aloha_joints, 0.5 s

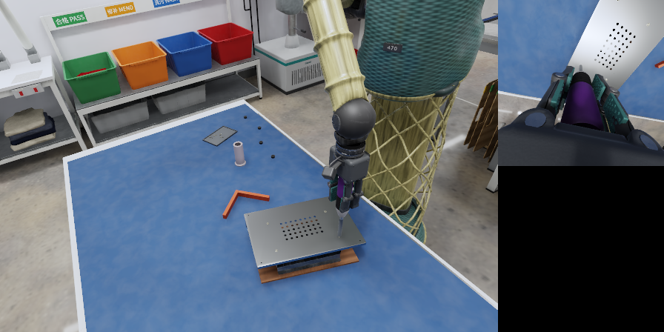R joints 123 -5 33 92 -38 -42 -98, 742 102 243, 0 0 -100, -47 -88 0, 34. Torso joints 767. Base. Camera 1325 321 831, -58 -53 -61, -62 78 -9
[2.151, -0.082, 0.570, 1.601, -0.671, -0.727, -1.715, 0.31, 0.767, 0.000, 0.000, 0.000]

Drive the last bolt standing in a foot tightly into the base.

[2.148, -0.086, 0.572, 1.593, -0.669, -0.733, -1.716, 0.22, 0.767, 0.000, 0.000, 0.000]
